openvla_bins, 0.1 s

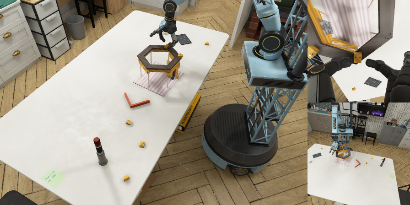R 89 -403 1644, -4 65 76, -69 -57 45, 36, tips 0 -31 158, 30 124 157, 0 29 160, -30 125 157. Base. Camera 1154, 0 -68 -73

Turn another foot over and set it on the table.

128 129 129 128 128 128 61 128 128 128 128 128 128 128 128 128 128 128 128 128 128 128
